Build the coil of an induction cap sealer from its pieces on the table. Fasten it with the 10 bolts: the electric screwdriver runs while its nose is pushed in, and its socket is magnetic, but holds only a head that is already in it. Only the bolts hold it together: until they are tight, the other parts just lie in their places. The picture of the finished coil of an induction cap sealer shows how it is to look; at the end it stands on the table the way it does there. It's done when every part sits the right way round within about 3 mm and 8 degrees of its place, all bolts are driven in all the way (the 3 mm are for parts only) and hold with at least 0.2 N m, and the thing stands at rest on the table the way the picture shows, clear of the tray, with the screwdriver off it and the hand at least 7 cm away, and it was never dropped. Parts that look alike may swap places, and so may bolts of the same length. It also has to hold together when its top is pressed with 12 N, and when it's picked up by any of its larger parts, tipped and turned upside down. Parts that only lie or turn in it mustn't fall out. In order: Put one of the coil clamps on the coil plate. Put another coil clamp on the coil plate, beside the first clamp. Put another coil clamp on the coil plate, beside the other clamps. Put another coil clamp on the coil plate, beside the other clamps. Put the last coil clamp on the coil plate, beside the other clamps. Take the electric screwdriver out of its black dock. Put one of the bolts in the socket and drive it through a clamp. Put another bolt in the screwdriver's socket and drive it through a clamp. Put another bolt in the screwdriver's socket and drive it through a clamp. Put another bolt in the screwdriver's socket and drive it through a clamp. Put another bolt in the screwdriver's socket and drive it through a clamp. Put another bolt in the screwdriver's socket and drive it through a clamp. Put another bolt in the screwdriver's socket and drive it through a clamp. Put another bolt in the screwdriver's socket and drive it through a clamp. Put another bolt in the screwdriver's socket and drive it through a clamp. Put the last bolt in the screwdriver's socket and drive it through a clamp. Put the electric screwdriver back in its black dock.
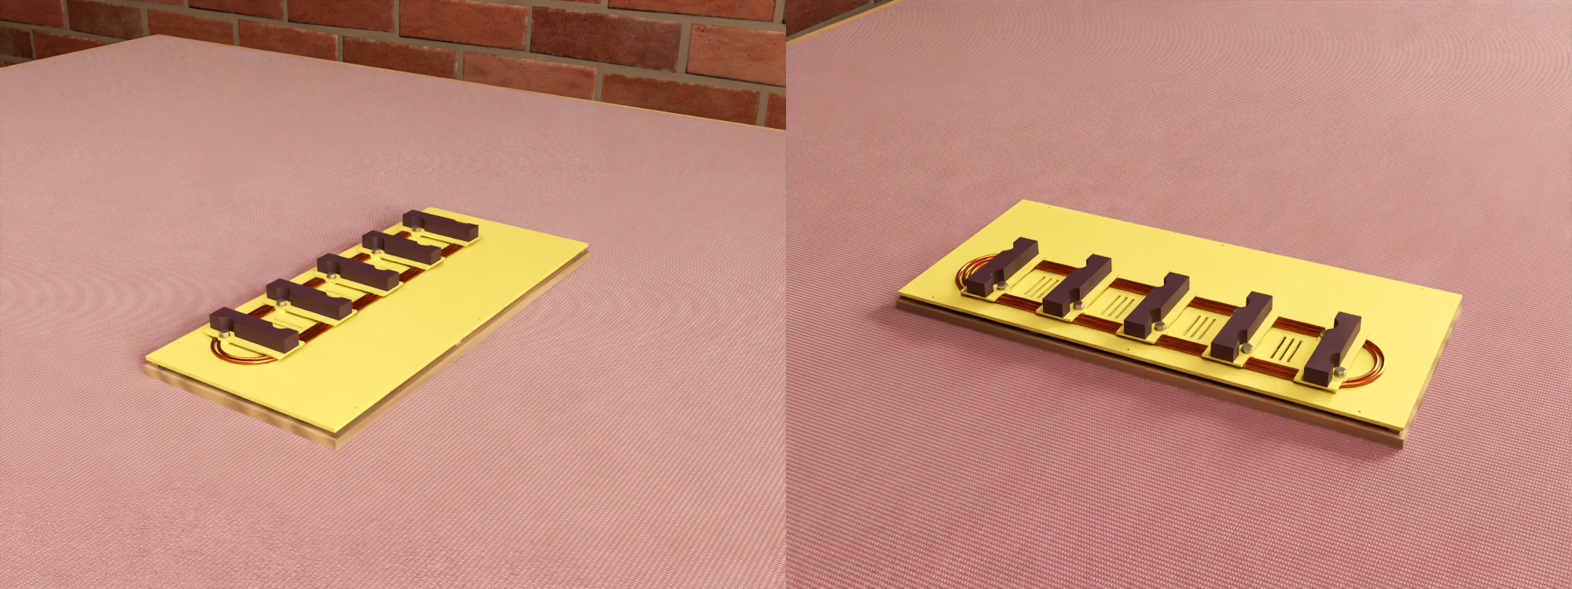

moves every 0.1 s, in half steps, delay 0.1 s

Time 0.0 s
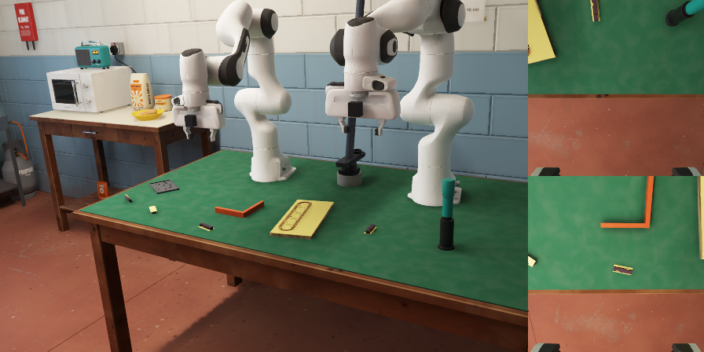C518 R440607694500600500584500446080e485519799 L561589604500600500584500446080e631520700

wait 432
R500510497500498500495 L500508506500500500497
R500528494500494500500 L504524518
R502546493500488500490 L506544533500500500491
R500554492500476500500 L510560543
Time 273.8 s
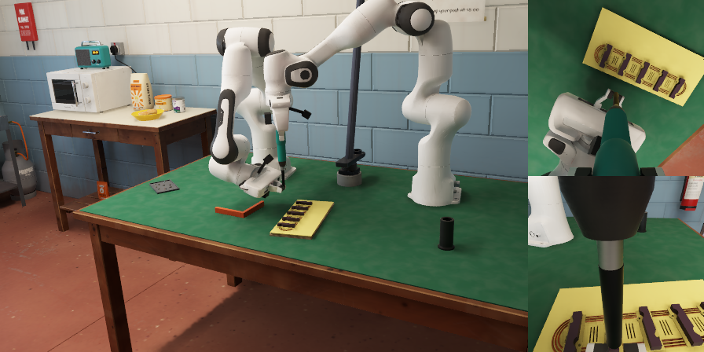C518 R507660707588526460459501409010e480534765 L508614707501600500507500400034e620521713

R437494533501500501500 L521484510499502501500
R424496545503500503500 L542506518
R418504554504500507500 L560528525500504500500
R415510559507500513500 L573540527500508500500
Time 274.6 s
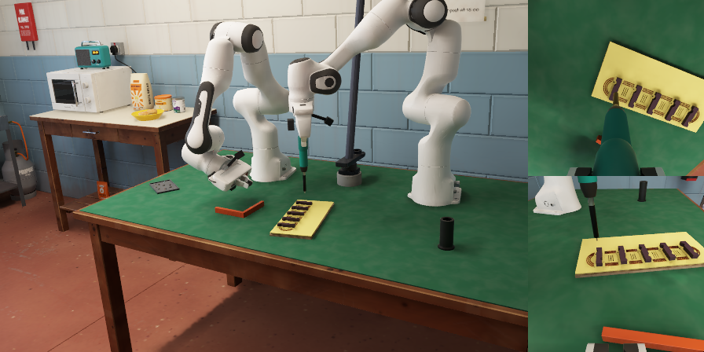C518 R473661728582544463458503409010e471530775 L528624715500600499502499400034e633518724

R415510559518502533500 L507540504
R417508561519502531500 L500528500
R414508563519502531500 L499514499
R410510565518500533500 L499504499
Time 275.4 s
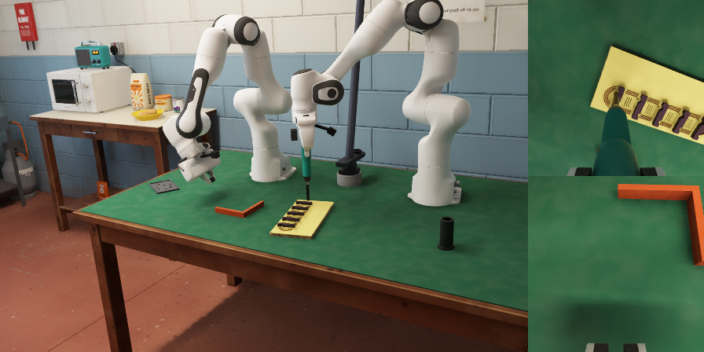C518 R438665753553581476453505412010e470523791 L529632715500600500502500400034e630518722

R411508561516502534500
R410510562518502533500e495504491
R408510560518504533500
R407508559516504534500
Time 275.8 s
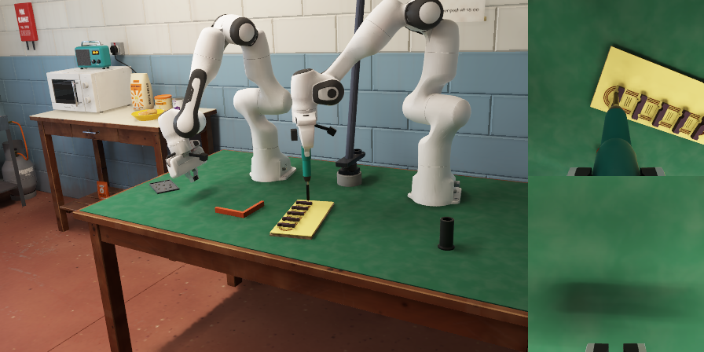C518 R416666768530595487450504414010e469523792 L529632715500600499502499400034e630518722

R406506558515502533500
R408506558515502530500
R410506556512502524500
R410506556508502520500
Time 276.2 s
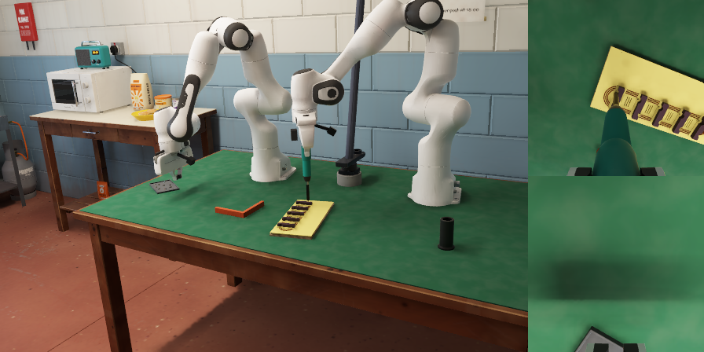C518 R397667780508600496448501415010e465526787 L529632715500600499502499400034e630518722

R421518551505502514500
R440536541504502507500
R463546528
R481546512
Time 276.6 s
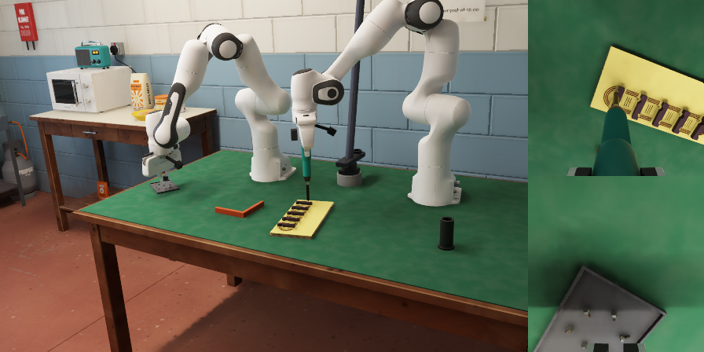C518 R382673791501600500446500416010e455533782 L529632715500600499502499400034e630518722

R494532500
R499514499
hold
hold
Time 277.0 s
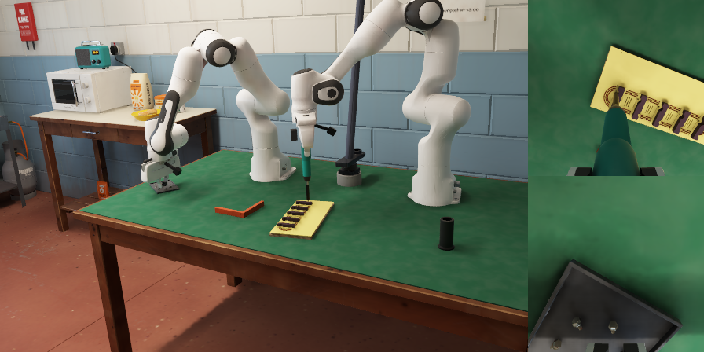C518 R380678791500600500446500416010e449538779 L529632715500600499502499400034e630518722

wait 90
R500502500
R501504501 L501500499
R501508504500502500500 L503502500
R501512504 L503502500
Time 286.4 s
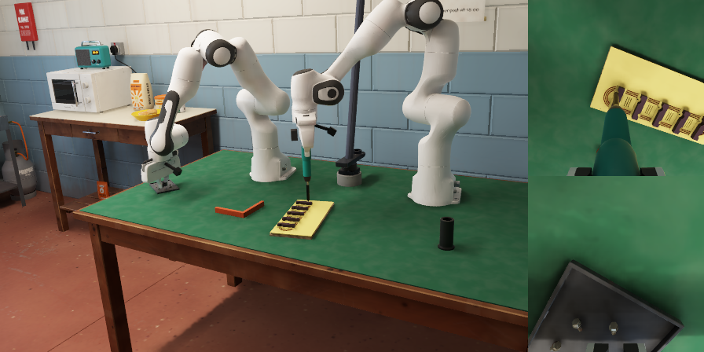C518 R380679791500600500446500416010e449538779 L529632715500600499502499400034e630518722

R501514501 L503502500
R501510499 L503502500
R500506500
L500502500
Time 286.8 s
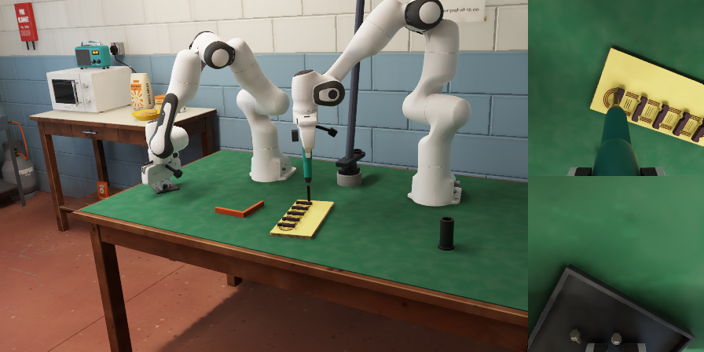C518 R381681792500600500446500416010e447540779 L530633715500600499502499400034e630518722

L499504501
R500500500
hold
hold
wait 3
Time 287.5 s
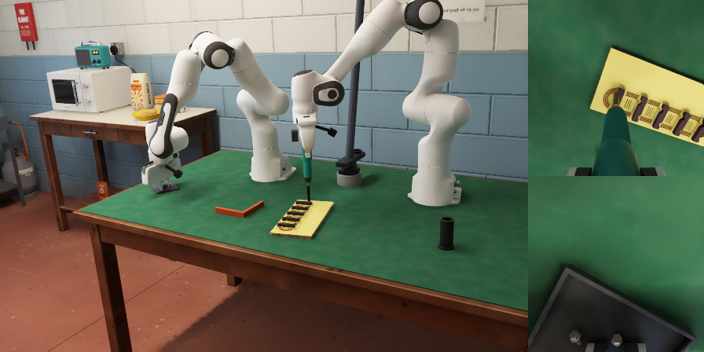C518 R381681792500600500446500416010e447540779 L530633715500600499502499400034e630518722

hold
hold
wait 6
L500498500
hold
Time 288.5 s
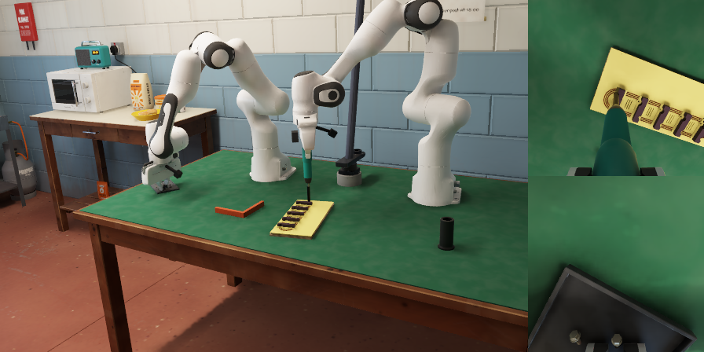C518 R381681792500600500446500416010e447540778 L530634715500600500502500400034e629518722

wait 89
L499498499
hold
L499500499
L500502500
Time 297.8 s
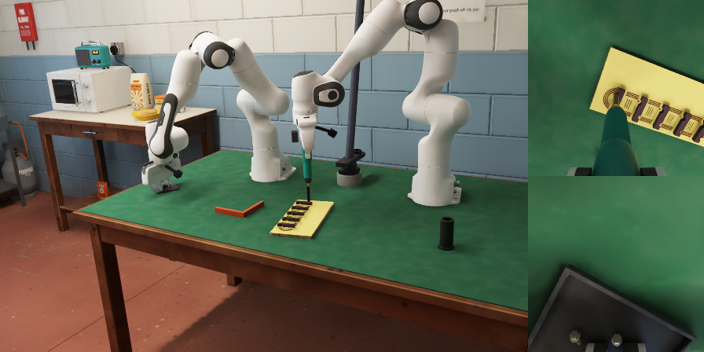C518 R381681792500600500446500416010e447540778 L530633715500600500502499400034e629518722

L501502499
L501502499
hold
hold
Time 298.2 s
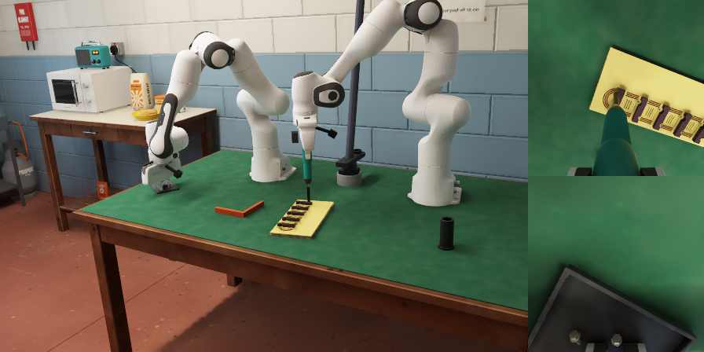C518 R381681792500600500446500416010e447540778 L530634715500600500502500400034e629518721

L501500501
hold
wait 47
R500498500
L499496499
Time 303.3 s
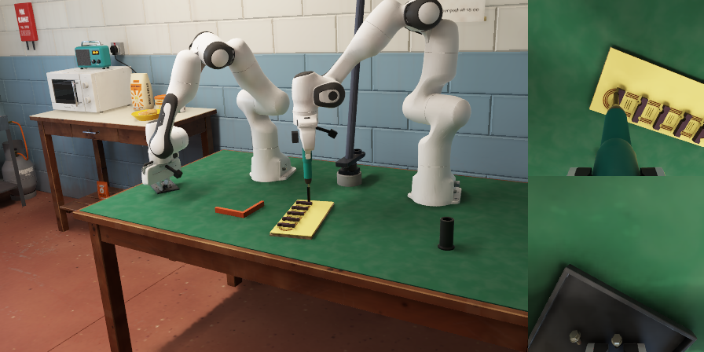C518 R381681792500600500446500416010e447540778 L530634715500600499502499400034e629518722

R500498500 L500494500
R500498500
L500498503
hold
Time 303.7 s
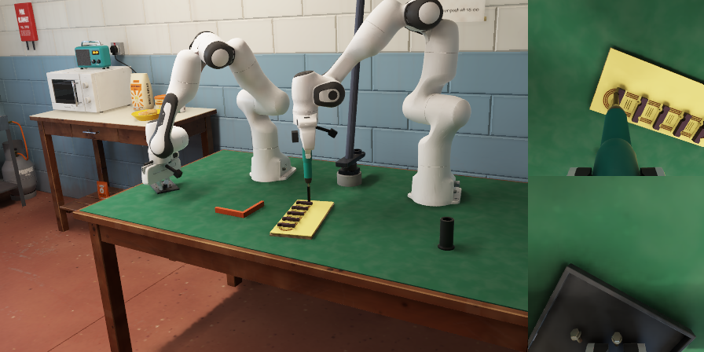C518 R381681792500600500446500416010e447540779 L530633715500600500502500400034e630518722

L501500501
L500502500
hold
hold
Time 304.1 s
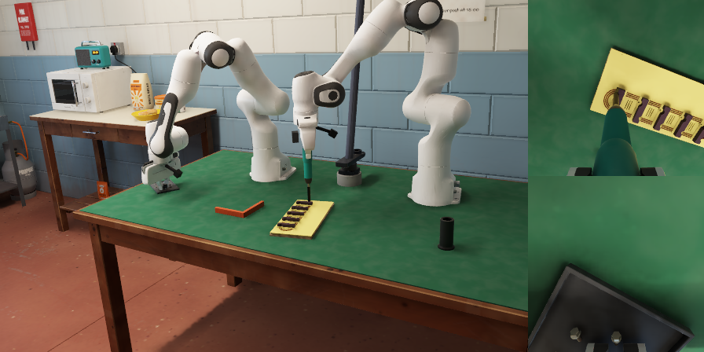C518 R380681792500600500446500416010e447540779 L530634716500600499502499400034e629518722

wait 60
L500498500
R500502500 L500496500
hold
L497496500
